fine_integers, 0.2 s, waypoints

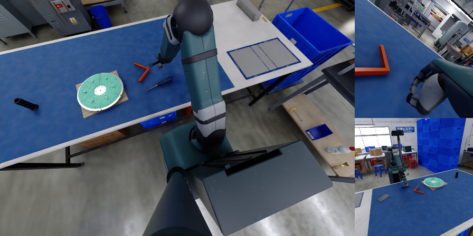R 648 66 66, 11 11 -99, 99 -6 10, 0, tips 18 41 105, 19 54 107, 6 45 63. Base. Camera -7 155 716, 34 -12 -93, -33 -95 0
64820,6598,6592,-22680,-21537,-2423,0,1789,4064,10547,1907,5353,10711,620,4452,6265,0,0,0

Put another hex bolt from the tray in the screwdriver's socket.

62564,11942,6644,-21638,-22416,-2509,0,1764,4323,10381,2000,5078,10569,615,4451,6339,-2,0,-1
